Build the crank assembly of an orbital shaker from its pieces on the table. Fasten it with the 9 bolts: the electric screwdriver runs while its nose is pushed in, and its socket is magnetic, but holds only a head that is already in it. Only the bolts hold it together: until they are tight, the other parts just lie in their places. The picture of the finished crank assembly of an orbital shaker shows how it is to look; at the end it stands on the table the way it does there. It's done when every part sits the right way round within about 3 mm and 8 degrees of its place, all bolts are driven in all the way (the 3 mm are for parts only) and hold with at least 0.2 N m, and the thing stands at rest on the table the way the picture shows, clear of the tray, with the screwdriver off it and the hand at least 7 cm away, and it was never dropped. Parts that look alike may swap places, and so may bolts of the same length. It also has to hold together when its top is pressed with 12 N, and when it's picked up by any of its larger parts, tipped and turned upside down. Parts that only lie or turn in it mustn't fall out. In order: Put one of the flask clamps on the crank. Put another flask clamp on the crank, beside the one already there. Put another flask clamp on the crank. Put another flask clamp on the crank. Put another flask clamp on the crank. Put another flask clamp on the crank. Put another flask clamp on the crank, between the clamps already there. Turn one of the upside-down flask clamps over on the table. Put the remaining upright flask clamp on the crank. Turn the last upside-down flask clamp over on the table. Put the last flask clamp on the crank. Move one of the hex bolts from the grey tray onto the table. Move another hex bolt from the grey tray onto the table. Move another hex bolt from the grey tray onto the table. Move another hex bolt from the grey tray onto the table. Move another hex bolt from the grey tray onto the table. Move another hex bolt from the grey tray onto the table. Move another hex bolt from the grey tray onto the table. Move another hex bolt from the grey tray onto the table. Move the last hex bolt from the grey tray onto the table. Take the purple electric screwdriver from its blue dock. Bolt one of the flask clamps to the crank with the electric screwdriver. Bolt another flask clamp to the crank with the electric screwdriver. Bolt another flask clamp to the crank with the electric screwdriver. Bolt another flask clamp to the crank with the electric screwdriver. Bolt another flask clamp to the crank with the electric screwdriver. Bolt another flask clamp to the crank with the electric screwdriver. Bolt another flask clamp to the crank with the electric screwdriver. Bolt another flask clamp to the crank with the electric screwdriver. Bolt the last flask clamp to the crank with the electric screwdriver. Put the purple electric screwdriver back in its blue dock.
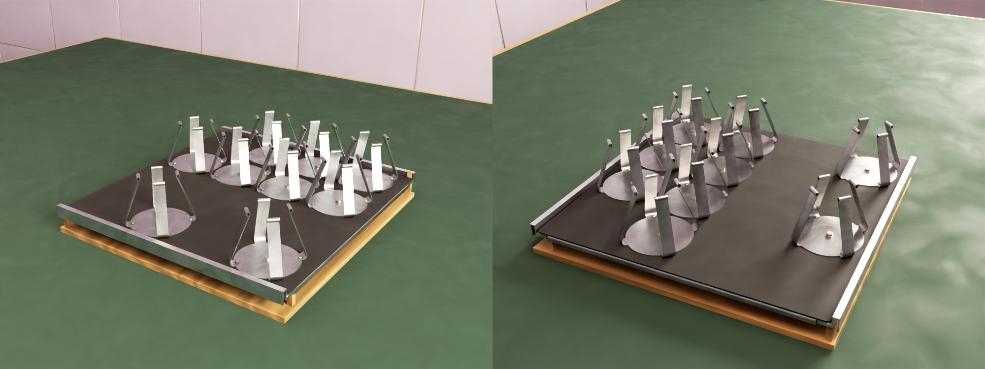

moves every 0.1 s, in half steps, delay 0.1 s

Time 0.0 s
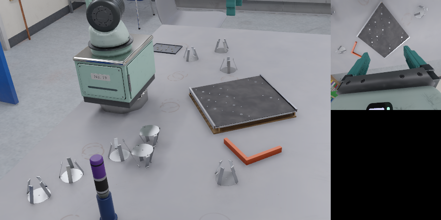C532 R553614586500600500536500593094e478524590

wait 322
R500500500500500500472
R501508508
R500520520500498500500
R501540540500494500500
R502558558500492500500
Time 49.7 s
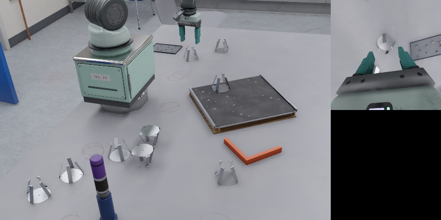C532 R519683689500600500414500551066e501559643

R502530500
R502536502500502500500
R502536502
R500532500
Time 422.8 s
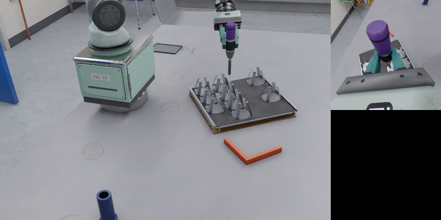C532 R550645577498558418400500502032e505544612

R506526445488516501500
R504544476494508500500
R501554490
R500550500
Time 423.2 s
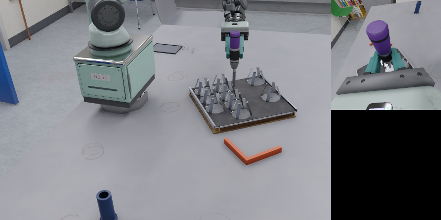C532 R551651565487550414401500515032e515554611

R498540502
R500524504
R500510502
hold
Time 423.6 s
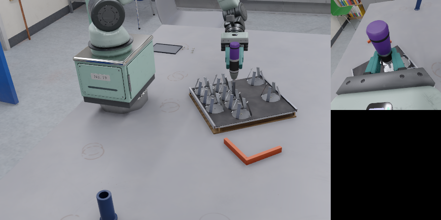C532 R551658565487550414401500515032e517558612

hold
R500498500498500500500
hold
hold
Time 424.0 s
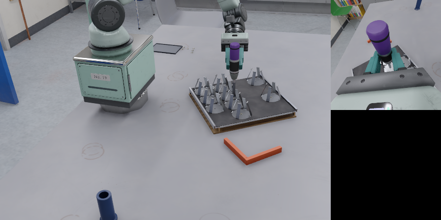C532 R551658565487549414401500515032e517558612

hold
hold
hold
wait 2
R500504502
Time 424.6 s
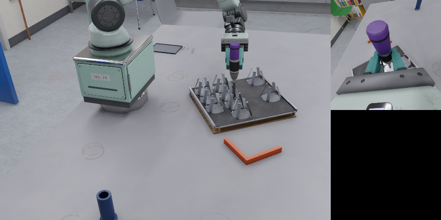C532 R551658565487549414401500515032e517559612

R502518502
R502530504
R502530504
R502522502
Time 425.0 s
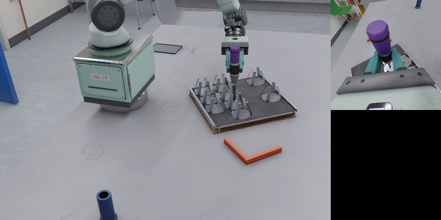C532 R551663565487549414401500515032e520562613

R502518500
R502512500
R500508500
hold
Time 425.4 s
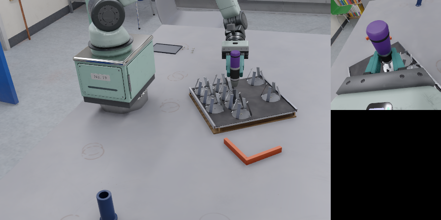C532 R551666565487549414401500515032e521565613

hold
hold
hold
hold
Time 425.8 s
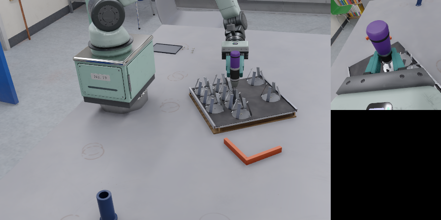C532 R551666565487549414401500515032e521565613

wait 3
R498500500
R496502502
R496504502
R498504498
R500504496
R504502496
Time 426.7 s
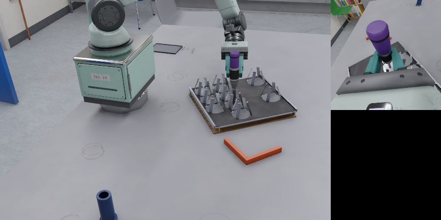C532 R551666566487549414401500515032e521565614

R506502500
R504502502
R500504504
R496502504
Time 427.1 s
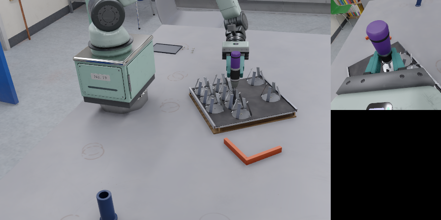C532 R551666565486549414401499515032e521565613

R496502500
hold
R500504496
R502502498
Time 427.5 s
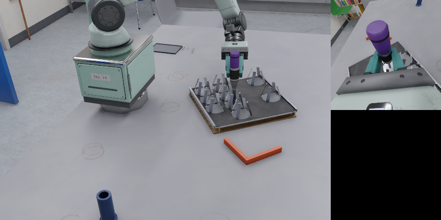C532 R551666566487549414401500515032e521565614

R502502498
hold
R500502500
hold
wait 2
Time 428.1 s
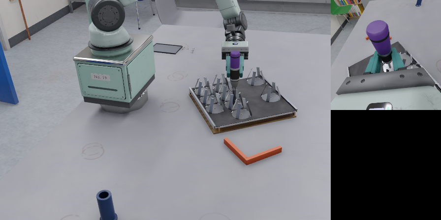C532 R551666565487549414401500515032e521565613

hold
Re499502510
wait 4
R500504500
hold
R500506500
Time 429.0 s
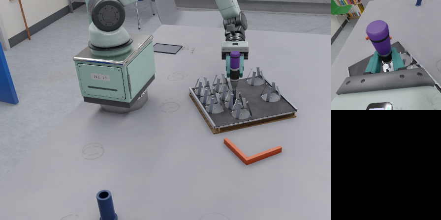C532 R551666565487549414401500515032e521565614

R500506500
R500506500
R500506500
hold
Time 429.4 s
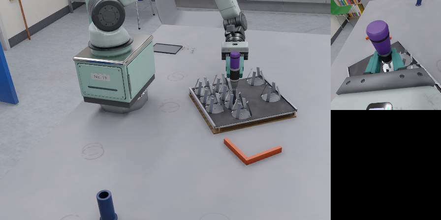C532 R551667566487549414401500515032e521566615

R500506500
hold
R500506500
hold
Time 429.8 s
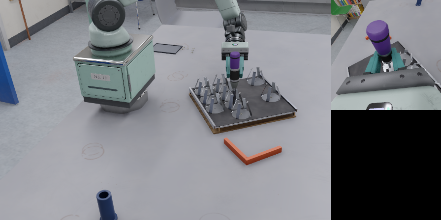C532 R551667566487549414401500515032e521566615

R500506500
hold
R500508500
hold
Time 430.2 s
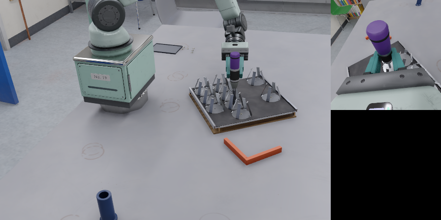C532 R551667566487549414401500515032e521566615

R500506500
hold
hold
R500506500
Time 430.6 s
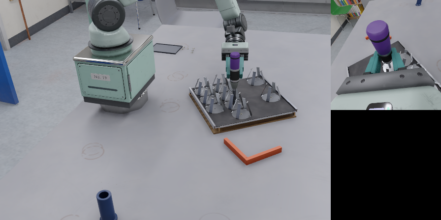C532 R551667566487549414401500515032e521566615

R500508500
hold
hold
hold
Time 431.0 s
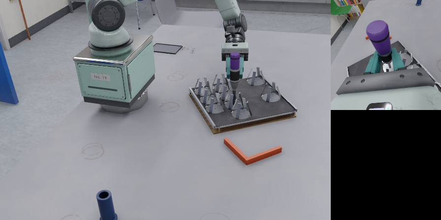C532 R551667566487549414401500515032e521566615

hold
hold
hold
hold
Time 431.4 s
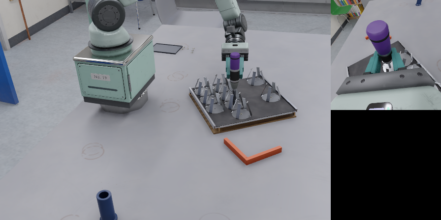C532 R551668566487549414401500515032e521566615

R500508500
hold
R500506500
hold
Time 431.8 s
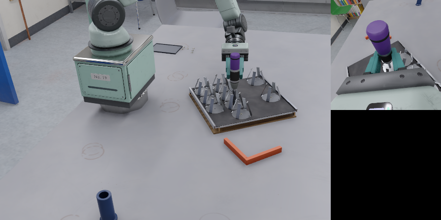C532 R551668566488549414401500514032e521566615

hold
hold
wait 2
Re499504510
hold
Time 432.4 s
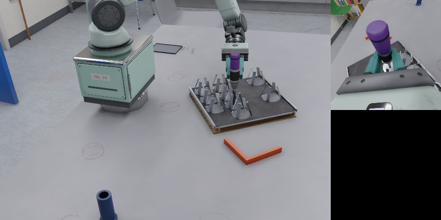C532 R551668566487549414401500515032e521567615

hold
R500502500
R500492500
R498480498
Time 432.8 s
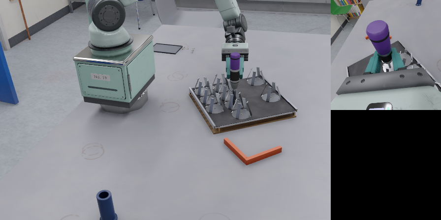C532 R551668566487549414401500515032e521567616

R498468498
R500458498
R500462496
R500468496
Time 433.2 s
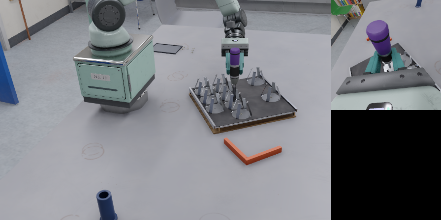C532 R551662565487549414401500515032e519562615

R500482498
hold
hold
hold
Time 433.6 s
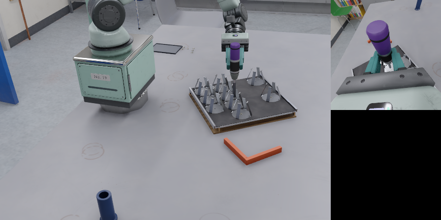C532 R551658565487549414401500515032e517559614

hold
R500498500
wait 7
R500494500
R500478500
R498458498
R498436500
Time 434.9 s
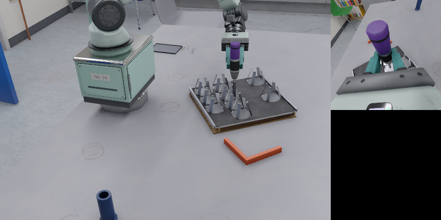C532 R551655565487549414401500515032e515556614

R498426502500500500500
R500436506502498500500
R501456516504496500500
R503484540508488499500
